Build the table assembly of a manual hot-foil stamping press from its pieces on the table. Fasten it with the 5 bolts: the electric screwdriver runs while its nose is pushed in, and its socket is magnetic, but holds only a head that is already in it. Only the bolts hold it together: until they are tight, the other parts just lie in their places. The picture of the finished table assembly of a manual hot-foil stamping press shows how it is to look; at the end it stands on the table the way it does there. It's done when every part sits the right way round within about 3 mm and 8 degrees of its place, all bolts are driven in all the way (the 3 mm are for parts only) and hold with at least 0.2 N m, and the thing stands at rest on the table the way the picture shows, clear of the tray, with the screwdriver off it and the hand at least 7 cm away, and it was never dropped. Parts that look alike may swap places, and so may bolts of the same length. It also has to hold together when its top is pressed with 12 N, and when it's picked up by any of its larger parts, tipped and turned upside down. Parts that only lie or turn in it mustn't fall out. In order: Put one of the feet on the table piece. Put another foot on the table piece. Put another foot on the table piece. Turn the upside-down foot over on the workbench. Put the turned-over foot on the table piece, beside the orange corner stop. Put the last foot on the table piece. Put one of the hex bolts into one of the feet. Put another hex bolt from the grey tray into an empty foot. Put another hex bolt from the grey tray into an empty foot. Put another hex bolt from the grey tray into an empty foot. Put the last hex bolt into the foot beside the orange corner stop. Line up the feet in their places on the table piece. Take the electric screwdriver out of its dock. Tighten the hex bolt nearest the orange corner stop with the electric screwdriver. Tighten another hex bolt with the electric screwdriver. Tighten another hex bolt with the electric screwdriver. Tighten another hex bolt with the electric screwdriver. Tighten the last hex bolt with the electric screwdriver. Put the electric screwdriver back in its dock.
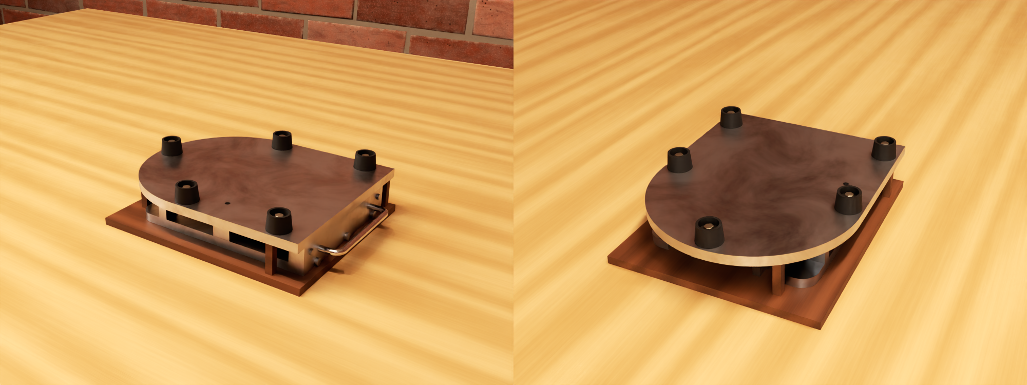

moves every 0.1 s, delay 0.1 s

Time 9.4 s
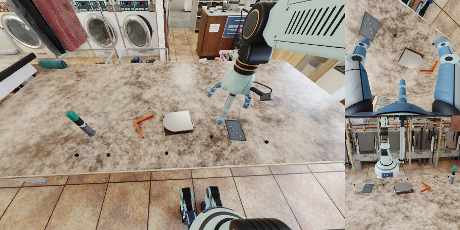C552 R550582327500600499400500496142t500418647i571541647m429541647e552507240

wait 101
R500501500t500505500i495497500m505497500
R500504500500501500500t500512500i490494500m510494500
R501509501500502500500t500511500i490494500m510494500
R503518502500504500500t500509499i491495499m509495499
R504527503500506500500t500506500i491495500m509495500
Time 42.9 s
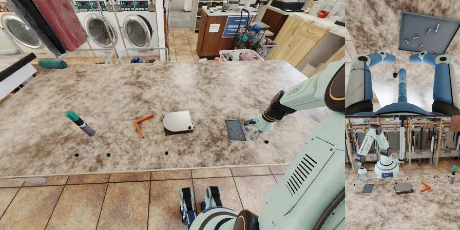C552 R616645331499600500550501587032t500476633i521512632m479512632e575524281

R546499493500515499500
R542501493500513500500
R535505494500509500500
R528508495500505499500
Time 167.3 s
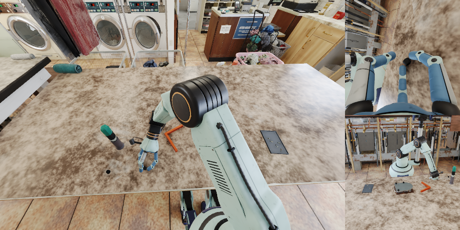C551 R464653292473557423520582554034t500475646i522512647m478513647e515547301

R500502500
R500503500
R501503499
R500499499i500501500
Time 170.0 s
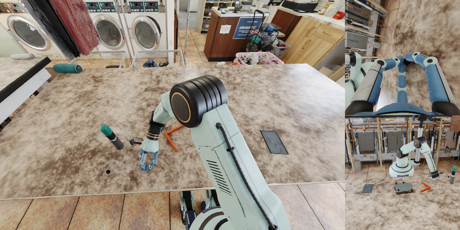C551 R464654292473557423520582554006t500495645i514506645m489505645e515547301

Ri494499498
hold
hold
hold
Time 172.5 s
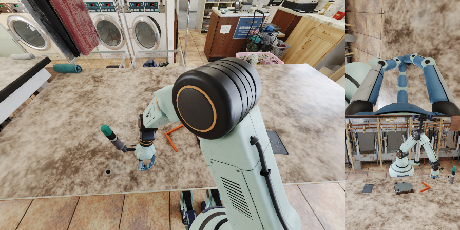C551 R464652290484587454530548582000t500497645i509505644m491505645e517530285

R499500497514500494500
R499500497515500494500
R499501498516500494500
R499501498517500494500
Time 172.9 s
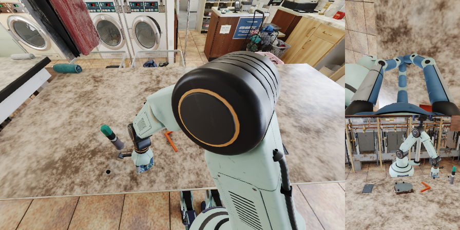C551 R464653290492596475533527591000t500497645i509505644m491505645e516525278

R500501497517500494500
R499501497517500494500
R499501497516500494500
R499502497516500494500
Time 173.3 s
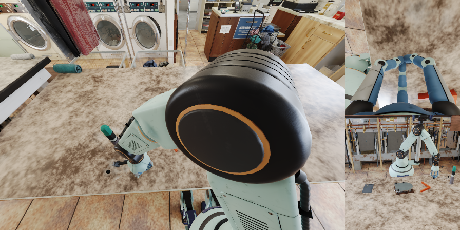C551 R464653290501600499534500594000t500497645i509505644m491505645e514523271

R499502497516500495500
R499501498515500496500
R500500500509500497500
hold
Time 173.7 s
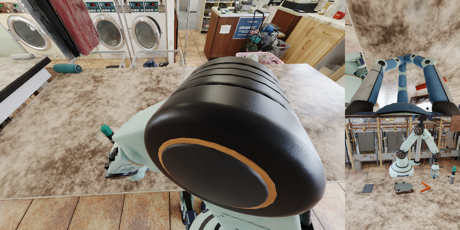C551 R464654289507598518533480592000t500497645i509505644m491505645e510523267

hold
R500500500
hold
R500501500
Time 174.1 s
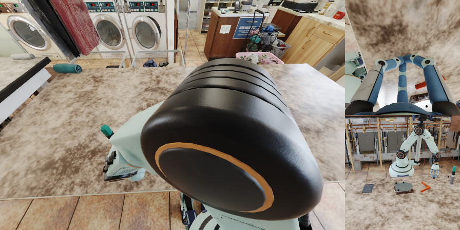C551 R464654289508598519533480592000t500497645i509505644m491505645e510523267

R500503500
R500503500
R500502500
R500502500
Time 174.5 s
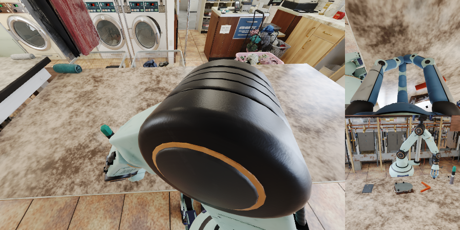C551 R464655289508598519533480592000t500497645i509505644m491505645e510523267

R500502500
R500503500
hold
R500502500
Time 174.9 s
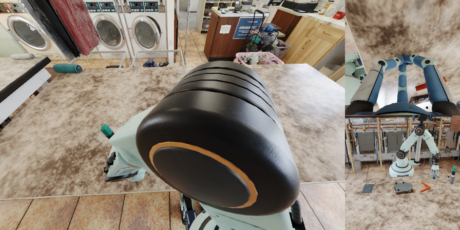C551 R464656289508598519533480592000t500497645i509505644m491505645e509524268

R500502500
R500502500
R500500500
hold
hold
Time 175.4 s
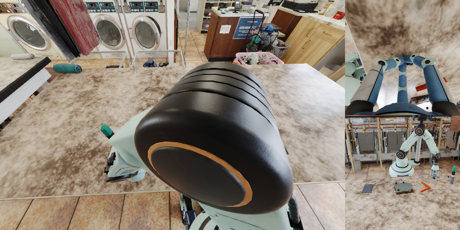C551 R464656289508598519533480592000t500497645i509505644m491505645e509524268

hold
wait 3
Rt500500499i499499499m503498498
Rt500489501i505503501m495503500
Rt500480502i512507502m488507501
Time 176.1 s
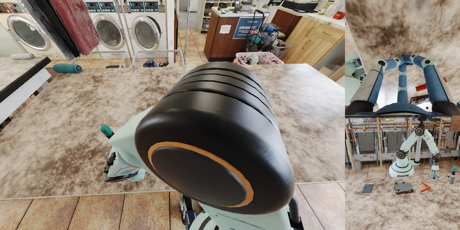C551 R464656289508598519533480592001t500496645i510506644m491505645e509524268

Rt500479502i512507502m487508502
Rt500480503
Rt500482503
Rt500483503m498501500
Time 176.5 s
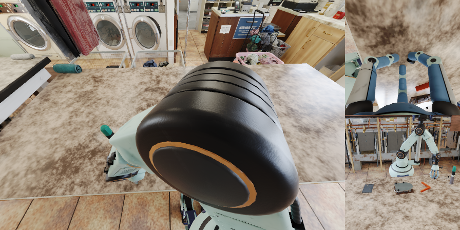C551 R464655289508598519533480592030t500481644i521512646m479513647e509524268

Rt500484504
Rt500485504
Rt500486505
Rt500485505
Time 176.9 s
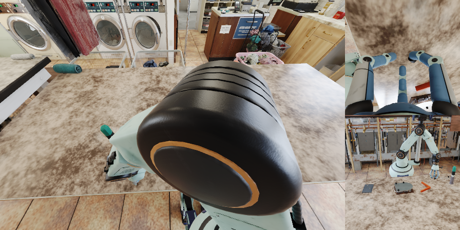C551 R464655289507598518533480592034t500476644i522513646m478513646e509523268

hold
Rt500485505
Rt500485505
R499502499
R499498499t500484505
R499494499499500500500t500485505
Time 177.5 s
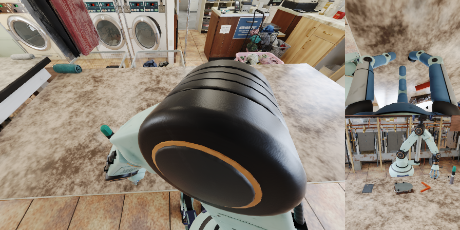C551 R464654290507598518533480592036t500473646i522513646m478513646e510523267

R500490500497500501500
R501489503495500502500t500498501
R502491505492500503500t500510498
R502494506491500503500t500513497
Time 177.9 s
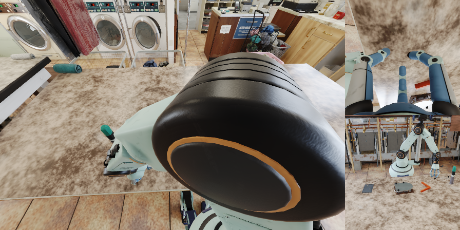C551 R464650290505599513533486593044t500461650i522513646m478513646e514521268

R501496505492500503500
R501497503494500502500t500505498
R501497503495500502500
hold
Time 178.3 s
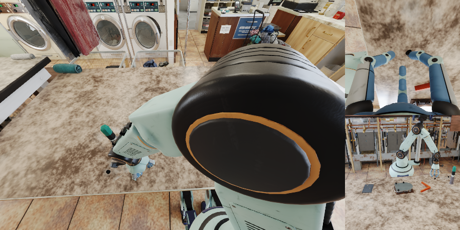C551 R464649291501600502534498594036t500473647i522513646m478513646e517520270

R500499501498500500500
R500500500
hold
hold
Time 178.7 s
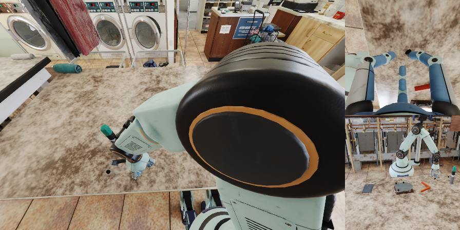C551 R465648292501600499534500594036t500474647i522513646m478513646e517521270

hold
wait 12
R500500500499500501500t500502499i497499499m503498499
R500500500498501502500t500506498i493496497m507496497
R501499501497502504500t500506498i492495497m508495497
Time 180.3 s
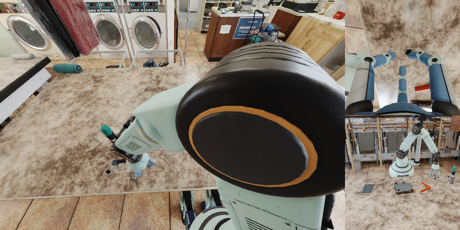C551 R465648292500600498534502594033t500475646i521512646m479512646e518521271

R501499502494504506500t500505499
R500499503491506508500t500496502i505503503m495503503
R500499504489507509500t500495502m494504503
R500499504488507510500i506504502
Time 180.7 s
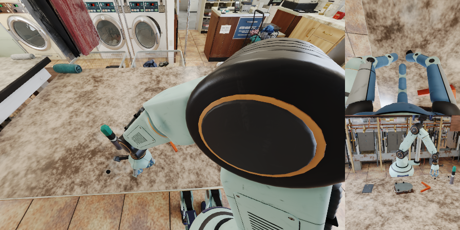C551 R464648292490599488540515591026t500478646i518510645m482510645e521520273

R500499504488507510500
R500500503487508510500
R501500503486508510500m499500500
R501499504486507510500
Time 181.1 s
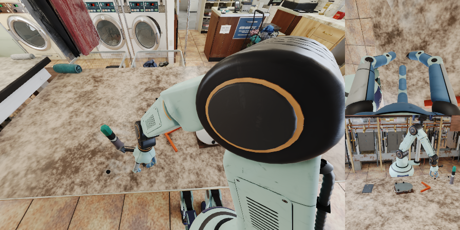C551 R464648293474592472546537581034t500475647i521513646m479513647e524522278

R500499504486507510500
R499499504486507509500
R499499504485506509500
R500499503485506508500
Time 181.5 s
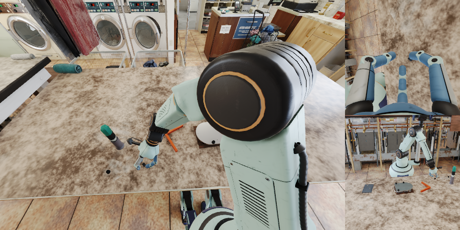C551 R463647294458580458547559566034t500475647i522513646m478512647e525526285

R500500503485506508500
R500500503486505507500
R500500503488504506500
R500502502491503505500
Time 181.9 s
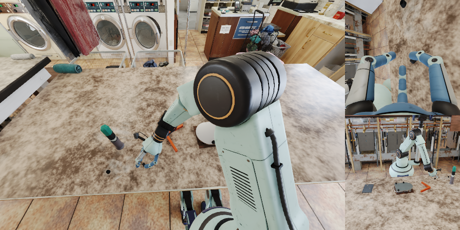C551 R463646296446565446544576548034t500475647i522513646m478512647e526532293

R501507501493502504500
R500510500495501502500
R500510501
R500509501
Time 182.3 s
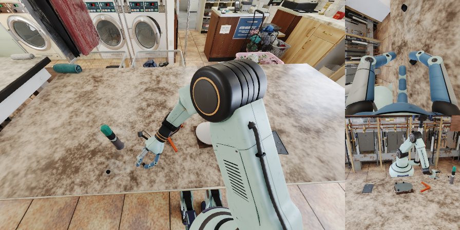C551 R463649296442557442541582539034t500475647i522513646m478512647e525538298

R500506500
hold
R500501500
hold
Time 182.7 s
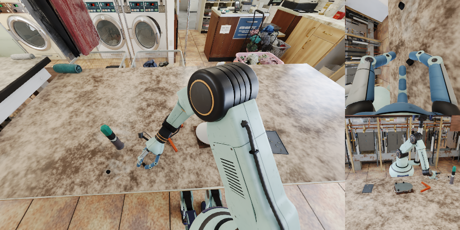C551 R463651296442557442541582539034t500475647i522513646m478512647e524539298

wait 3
R500501500
R500503499
R500505500
R500506500
R501505500
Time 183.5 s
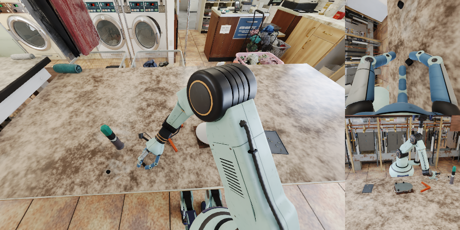C551 R463652296442557442542582539034t500475647i522513646m478512647e524540299

R501504500
R500503500
R499502500
R500500500
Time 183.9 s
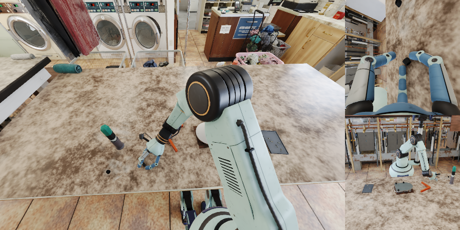C551 R463654296442557442541582539034t500475647i521512646m478512647e523541300

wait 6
Rt500505500i497498501m504498500
hold
Rt500505500i496498500m504498500
Rt500505500i495497500m505497500
